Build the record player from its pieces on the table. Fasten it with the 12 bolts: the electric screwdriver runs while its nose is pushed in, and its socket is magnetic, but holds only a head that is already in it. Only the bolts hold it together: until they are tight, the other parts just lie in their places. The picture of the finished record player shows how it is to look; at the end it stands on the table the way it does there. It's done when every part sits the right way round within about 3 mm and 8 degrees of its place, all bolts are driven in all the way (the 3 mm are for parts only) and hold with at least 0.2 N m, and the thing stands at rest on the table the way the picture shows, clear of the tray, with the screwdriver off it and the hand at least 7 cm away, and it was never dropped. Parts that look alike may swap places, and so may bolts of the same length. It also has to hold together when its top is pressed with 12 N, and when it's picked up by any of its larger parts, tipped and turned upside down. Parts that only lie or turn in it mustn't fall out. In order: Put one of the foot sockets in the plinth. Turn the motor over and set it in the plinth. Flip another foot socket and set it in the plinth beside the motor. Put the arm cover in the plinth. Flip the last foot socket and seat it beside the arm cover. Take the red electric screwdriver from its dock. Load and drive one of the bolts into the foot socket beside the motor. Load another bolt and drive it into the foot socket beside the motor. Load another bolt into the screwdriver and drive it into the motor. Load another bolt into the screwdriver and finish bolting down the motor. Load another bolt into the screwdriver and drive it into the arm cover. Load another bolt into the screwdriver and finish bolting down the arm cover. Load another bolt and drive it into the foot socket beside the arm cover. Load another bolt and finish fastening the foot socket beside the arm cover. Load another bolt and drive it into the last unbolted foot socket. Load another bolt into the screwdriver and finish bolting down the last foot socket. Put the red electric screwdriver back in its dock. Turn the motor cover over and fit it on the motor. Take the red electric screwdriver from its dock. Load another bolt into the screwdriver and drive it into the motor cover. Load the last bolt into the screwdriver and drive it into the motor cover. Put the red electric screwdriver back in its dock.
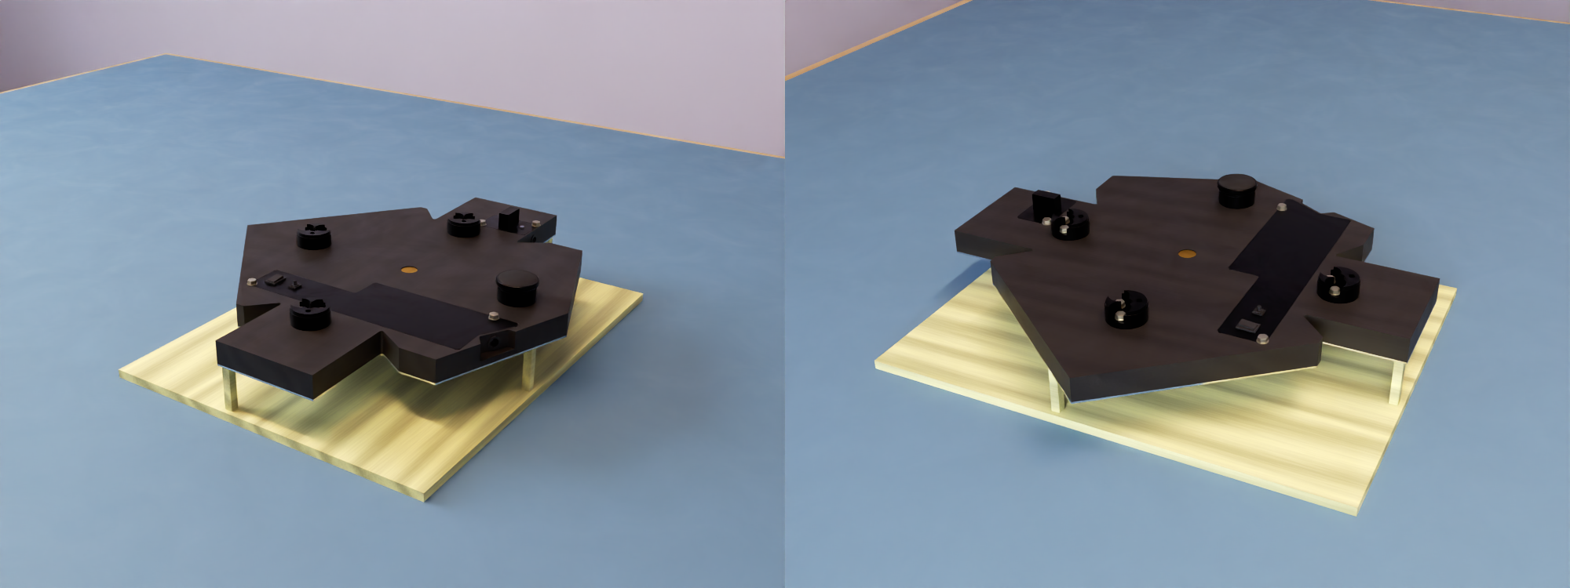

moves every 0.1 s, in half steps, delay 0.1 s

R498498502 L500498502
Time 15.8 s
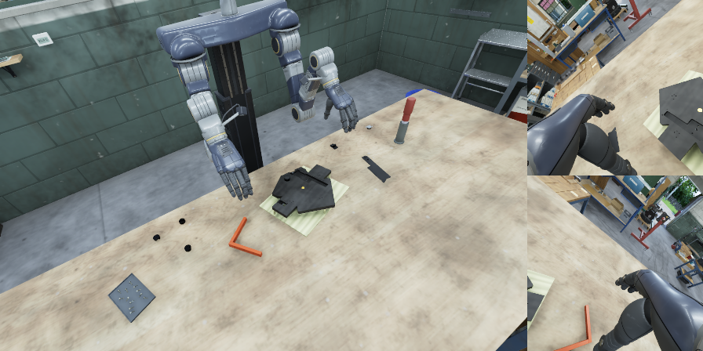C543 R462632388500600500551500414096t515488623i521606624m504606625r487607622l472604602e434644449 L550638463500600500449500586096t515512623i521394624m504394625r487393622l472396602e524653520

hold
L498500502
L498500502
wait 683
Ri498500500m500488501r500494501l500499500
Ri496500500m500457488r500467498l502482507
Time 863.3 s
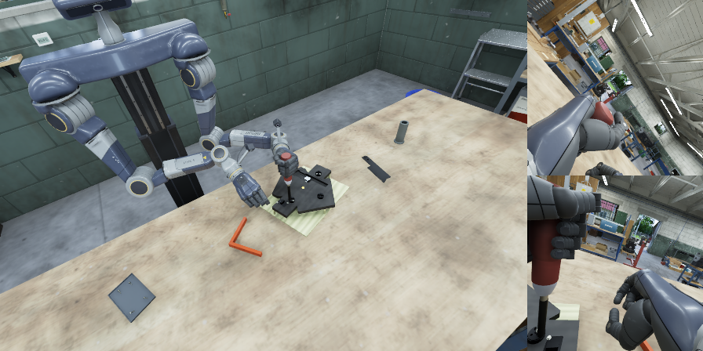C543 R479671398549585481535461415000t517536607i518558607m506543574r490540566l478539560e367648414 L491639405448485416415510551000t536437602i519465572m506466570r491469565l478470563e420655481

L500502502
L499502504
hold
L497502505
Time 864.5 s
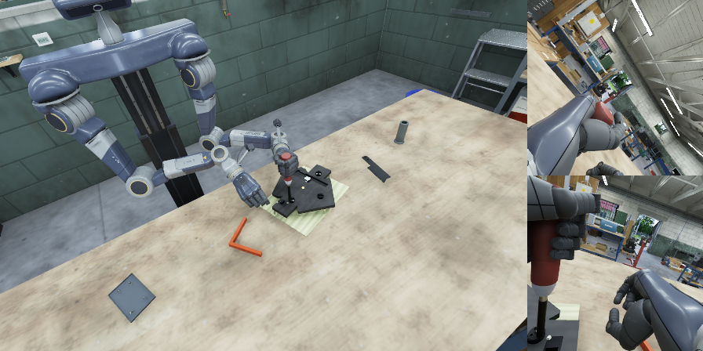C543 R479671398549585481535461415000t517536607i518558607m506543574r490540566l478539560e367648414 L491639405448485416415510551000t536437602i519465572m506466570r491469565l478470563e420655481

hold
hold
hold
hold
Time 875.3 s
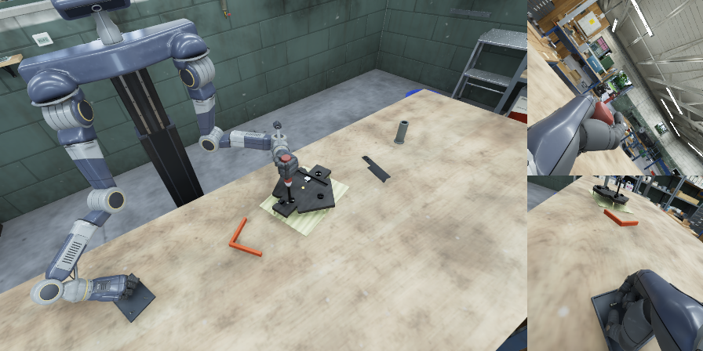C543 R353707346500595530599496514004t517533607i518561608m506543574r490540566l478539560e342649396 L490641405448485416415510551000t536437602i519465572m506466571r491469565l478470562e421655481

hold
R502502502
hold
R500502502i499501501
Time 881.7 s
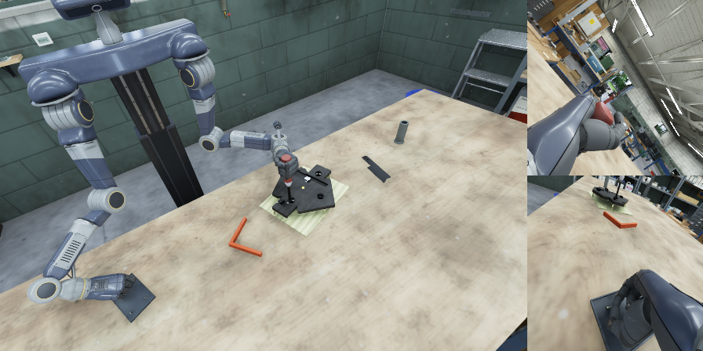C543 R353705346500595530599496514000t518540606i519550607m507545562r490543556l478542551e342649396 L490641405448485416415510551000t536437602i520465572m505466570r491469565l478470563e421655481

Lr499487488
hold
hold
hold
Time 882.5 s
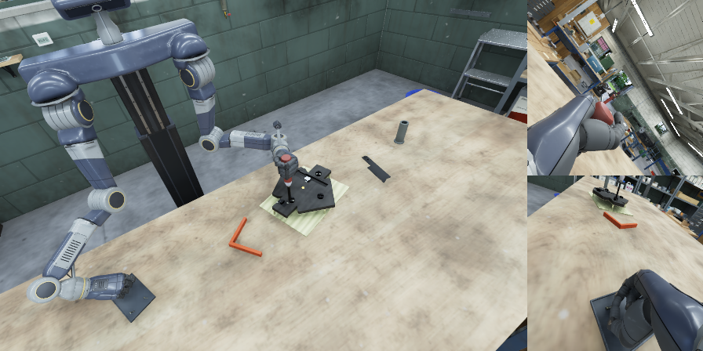C543 R353704346499595530599496515000t517540606i519552607m507544565r490542558l478540552e342649396 L490641405448486416415510551000t536437603i520465572m505466570r491469565l478470563e420655482

R495488495500472500500m500500506r500499506 L500468502
R493488493498458500500t500496500r500499504 L498450502500500500500m500487489
R489492494498450500500m500500502r500500502 L496452503
R487498492500446500500 L498462502
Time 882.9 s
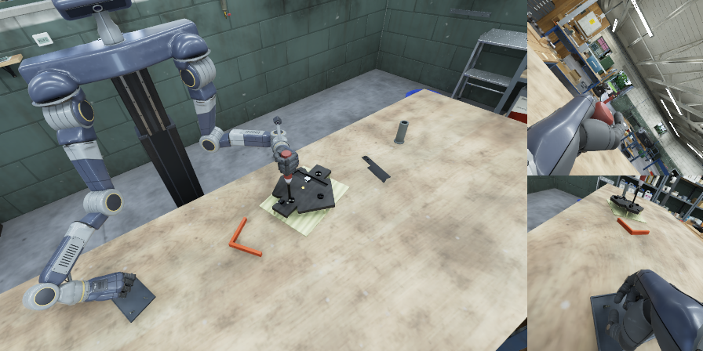C543 R352701344492596528592496539004t517533607i518561608m507544573r490540565l479539559e342646389 L491634405448485416415509551000t536437602i519465572m505466570r491469565l478470563e421655481

R489500492500442500500 L498476502r498487489
R491500491498440500500
R493500495498442500500 L500496502500500498500l500491484
R495500497500442500500
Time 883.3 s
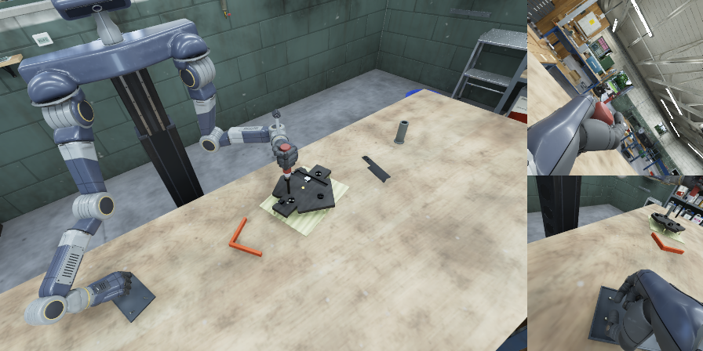C543 R349702342480596521566497575004t517533606i518561608m507543574r490540566l479539559e342641381 L491630405448485416414509551000t536437602i519465572m505466571r491469565l478470563e421655481

R498500498500442500500e487488482
R498500500498442500500e472492486
R496502503498446500500e472492490
R496502501500452500500e476492489
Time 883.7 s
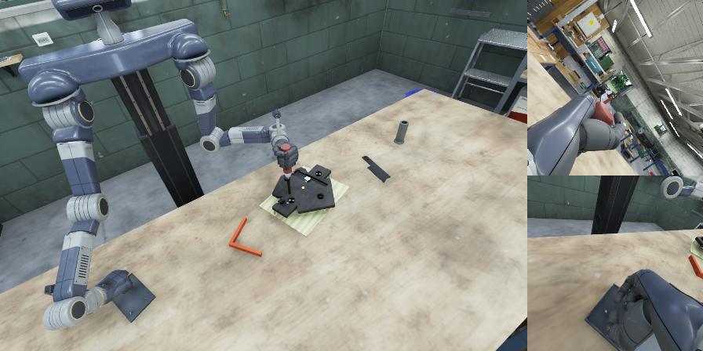C543 R349702341473596510527497596004t517533606i518561608m507543574r490540566l479539559e338639379 L491630405448485416414510551000t536437602i519465572m505466571r491469565l478470563e421655481

R496500501500462500500 Lm500488488
R498498500500476500500e493496495
R500498502500486500500
hold
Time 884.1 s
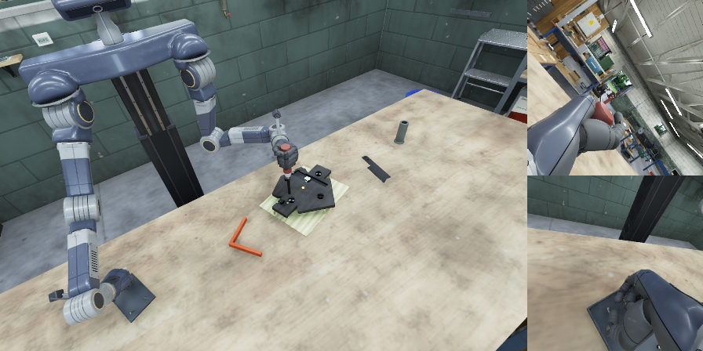C543 R348702340471596503502497600004t517533606i518561608m507543574r490540566l479539559e335638378 L491630405448485416414510551000t536437602i519465572m505466570r491469565l478470562e421655481

R498500502
Lr499487488
hold
hold
hold
Ll501491484
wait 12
R498502502 Lr498487489
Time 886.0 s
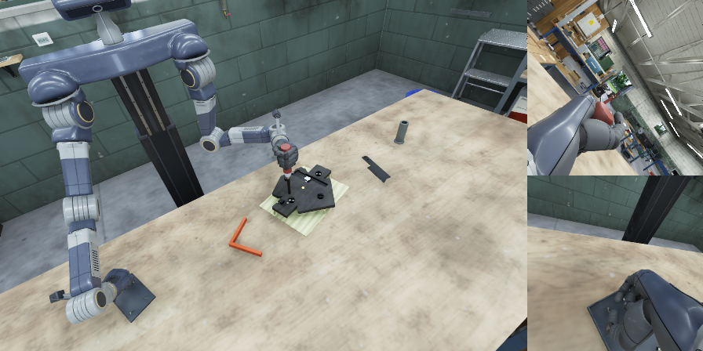C543 R348702340471596503501497600004t517533606i518561608m507543574r490540566l479539559e335638378 L491630405448485416414510551000t536437602i519465572m505466570r491469565l479470562e421655481

R496508503498504500500 Ll500491485
R496514501498508500500 Li502491485
R496520503498508500500
R498522502498506500500
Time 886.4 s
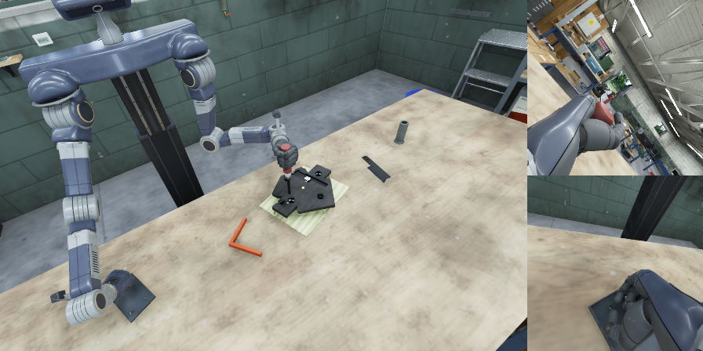C543 R348705340471596503505499600004t517533606i518561608m507543574r490540566l479539559e336638378 L491630405448485416414510551000t536437602i520465572m505466570r491469565l478470563e421655481

R498516502500504500500
R498506500
hold
hold
Lm500487489
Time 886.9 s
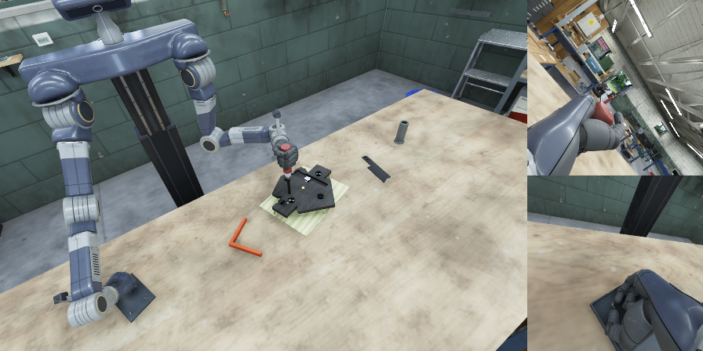C543 R347708340471596503507499600004t518533606i518561608m507543574r490540566l479539559e336638377 L491630405448485416414510551000t536437602i520465572m506466571r491469565l478470563e421655481

Rt500500501
Lr499487489
hold
R498502502
hold
Rt500499501
hold
Lr499487488
Rt500501501i501497500
Rt500504500i501495500
Ri501495500
R497504505i500495500 Lm500488488
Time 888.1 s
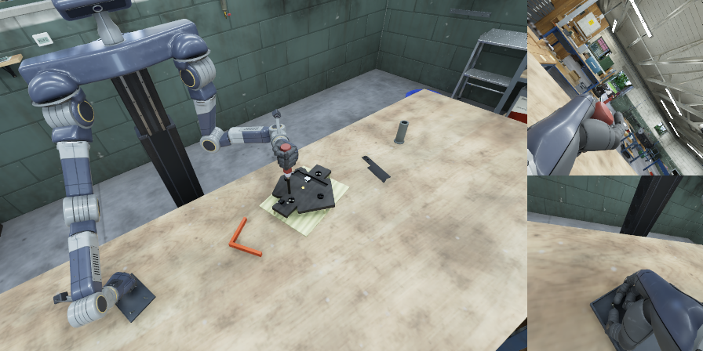C543 R347708340471596503507499600000t518536606i519557608m507543574r490540566l479539559e336638377 L491630405448485416414510551000t536437602i520465572m506466571r491469565l478470563e421655481

R499498504i500495500
R499500504i500495500 Ll500491484
R496508503t500502500
Rt499503500 Li501491485
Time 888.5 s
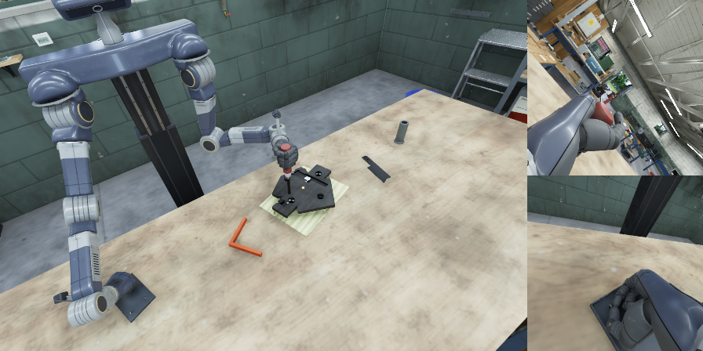C543 R347708341471596503507499600000t518538606i519551608m507543574r490540566l479539559e336638377 L491630405448485416414510551000t536437603i520465572m506466570r491469565l478470562e421655481

R498504502t500498501
Rt500501500i501498499r500500499 Lr498487489
Rt500503498i501495497m500500497r500500497l500500498
hold
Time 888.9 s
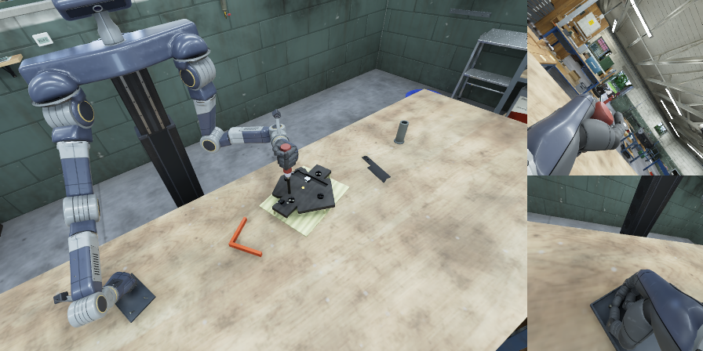C543 R347708341471596503507499600000t518538606i520551607m507543574r490540565l479539559e336638377 L491630405448485416414510551000t536437602i519465572m506466570r491469565l478470562e421655481

Rt500504498m500500497r500500497l501500497
Rm500500497r500500497e510500502
Rm500500497l501501497
R498500502m500500497r500500497
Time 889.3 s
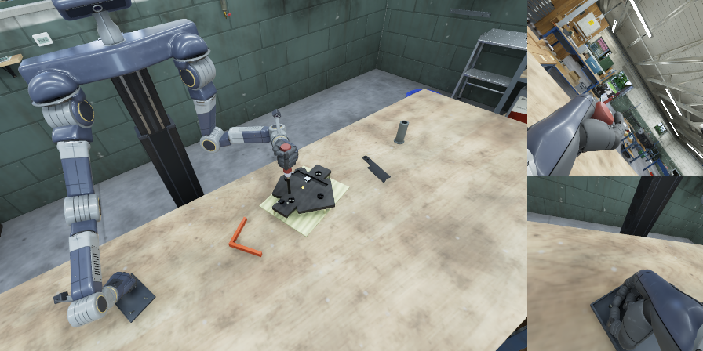C543 R347708341471596503507499600000t518538605i519551607m507543569r490540561l480539556e337638377 L491630405448485416414510551000t536437602i519465572m506466570r491469565l478470562e421655481

R498494502m500500497r500500497l500500498
R498488502m500500497l500500498
R498484502m500500497r500501497l500500498
R498488502m500500497
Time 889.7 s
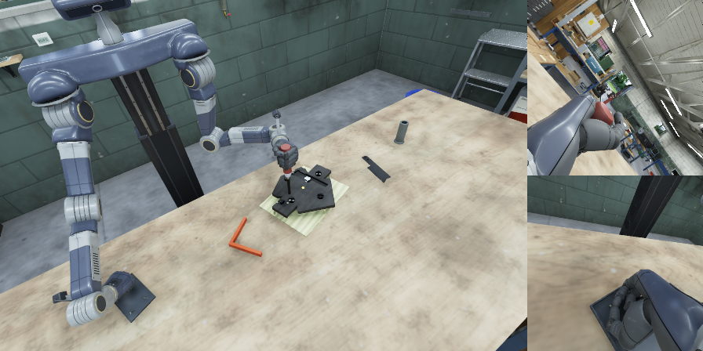C543 R347706341471596503507499600000t518538606i519551607m507543566r490540558l479540553e337639378 L491630405448485416414510551000t536437602i519465572m506466570r491469565l478470562e421655481

Rm500501498l500501498
Rm500501498r499501499
R500498502
Rm500501499r500501499l500501499
Rr500501499
hold
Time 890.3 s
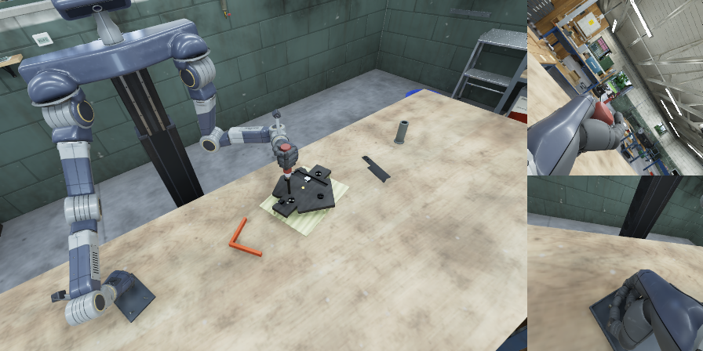C543 R347705341471596503507499600000t518538606i519551607m507545563r490543556l478542551e336639378 L491630405448485416414510551000t536437602i519465572m505466571r491469565l478470562e421655481

hold
Rr500501500 Lm499487489
hold
Ll501491484
hold
hold
Lr499487488
hold
hold
Lm500488488
hold
hold
hold
hold
hold
hold
Ll500491485
hold
hold
hold
hold
hold
hold
Lm500487489
hold
Li502491485
Lr498487489
hold
hold
hold
Lm500488488
hold
hold
hold
hold
hold
hold
hold
Lr499487488
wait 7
Lr499487489
hold
hold
hold
Li501491484
hold
hold
hold
Ll500491484
hold
hold
Lr498487489
hold
Li501491485
hold
hold
hold
hold
hold
hold
Li502491485
hold
Lr499487488
hold
hold
hold
hold
hold
Ll501491484
hold
hold
Lr498487489
hold
Li501491485m499487489
hold
Ll500491485
hold
hold
Lm500487489
hold
hold
